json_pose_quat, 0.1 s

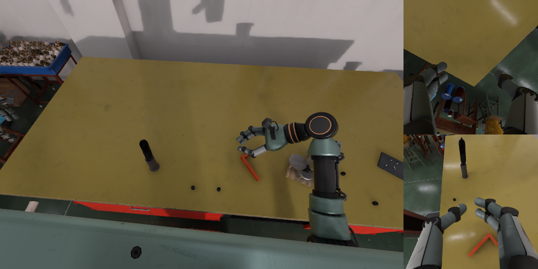R 440 -102 261, 6 77 -64, 100 -8 0, 14, tips 0 -16 146, 12 15 146, -12 15 146. L 429 734 262, -2 12 -99, -84 -54 -5, 87, tips 0 53 145, 12 -51 147, -12 -51 147. Base. Camera 123 8 799, 54 5 -84, 10 -100 0
{"right": {"position": [0.440, -0.102, 0.261], "rotation": [0.288, -0.667, -0.612, -0.312], "gripper": 0.014, "thumb": [0.000, -0.016, 0.146], "index": [0.012, 0.015, 0.146], "middle": [-0.012, 0.015, 0.146]}, "left": {"position": [0.429, 0.734, 0.262], "rotation": [0.047, -0.875, 0.480, 0.038], "gripper": 0.087, "thumb": [0.000, 0.053, 0.145], "index": [0.012, -0.051, 0.147], "middle": [-0.012, -0.051, 0.147]}, "base": [0.000, 0.000, 0.000]}

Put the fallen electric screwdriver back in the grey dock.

{"right": {"position": [0.439, -0.101, 0.261], "thumb": [0.000, -0.016, 0.145], "index": [0.012, 0.015, 0.147], "middle": [-0.012, 0.015, 0.147]}, "left": {"position": [0.426, 0.706, 0.254], "rotation": [0.013, -0.875, 0.483, -0.014], "gripper": 0.104, "thumb": [0.000, 0.060, 0.145], "index": [0.012, -0.059, 0.147], "middle": [-0.012, -0.060, 0.147]}}
